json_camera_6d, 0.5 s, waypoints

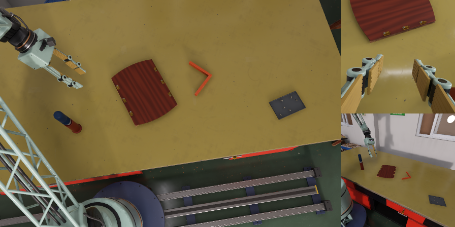R -402 -158 1166, 48 41 77, -5 89 -44, 61. Base. Camera 1235, -1 -30 -95
{"arm": {"position": [-0.402, -0.158, 1.166], "rotation": [0.875, -0.173, -0.453, -0.052, 0.895, -0.443], "gripper": 0.061}, "base": [0.000, 0.000, 0.000]}

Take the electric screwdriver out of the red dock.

{"arm": {"position": [-0.481, -0.094, 1.102], "rotation": [0.563, -0.009, -0.827, -0.496, 0.797, -0.346], "gripper": 0.061}, "base": [0.000, 0.000, 0.000]}
